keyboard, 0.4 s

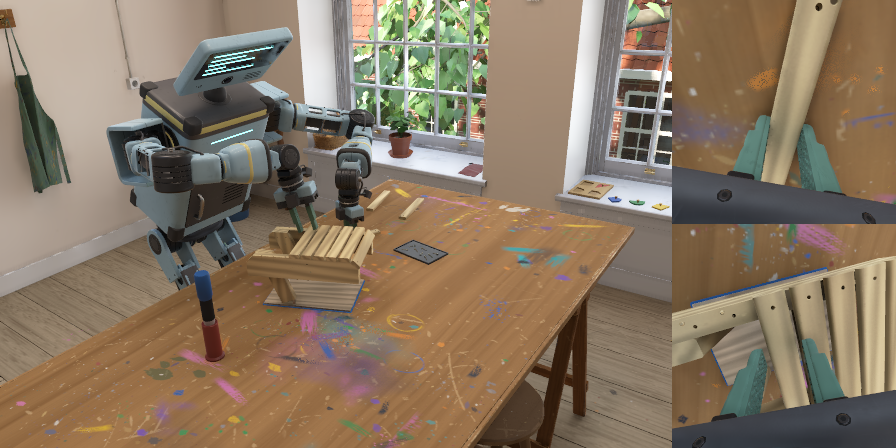R -119 678 1534, 24 97 -6, 94 -25 -24, 35. L 3 850 1813, 0 100 0, 47 0 -88, 27. Base. Camera 868, -2 40 92, 100 6 0

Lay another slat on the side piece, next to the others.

R> r21 w2 i7 e3 j2 L> a2 r34 s4 k5 e3 l2 x27
